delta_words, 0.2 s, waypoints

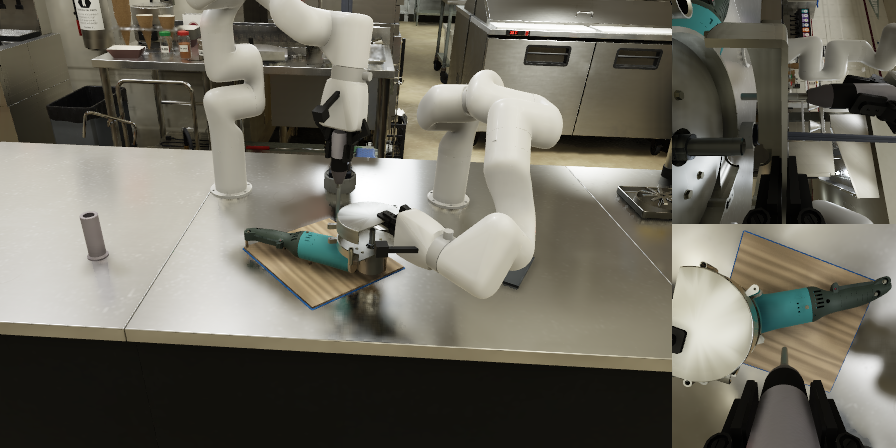R 18 404 1083, -10 98 -17, -84 1 54, 38. L 127 521 972, -59 -1 81, 1 -100 -1, 2. Camera 674, 1 48 88, 100 -3 0

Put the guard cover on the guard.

R up 1 close 38 L down 5 tipaway 0 close 2
